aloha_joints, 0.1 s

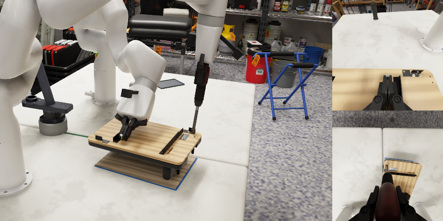R joints 9 25 33 77 -13 86 41, 532 -19 293, -6 -4 -100, 0 -100 4, 34. L joints 101 20 -53 132 103 48 -129, 336 -134 120, -10 -77 -62, -99 13 -1, 2. Camera 670 -1010 610, -22 89 -40, 96 26 5
[1.761, 0.343, -0.928, 2.300, 1.791, 0.836, -2.247, 0.02, 0.154, 0.429, 0.577, 1.343, -0.221, 1.507, 0.718, 0.38]

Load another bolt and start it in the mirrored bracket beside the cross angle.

[1.759, 0.348, -0.925, 2.298, 1.792, 0.839, -2.245, 0.00, 0.153, 0.419, 0.577, 1.362, -0.225, 1.487, 0.721, 0.00]
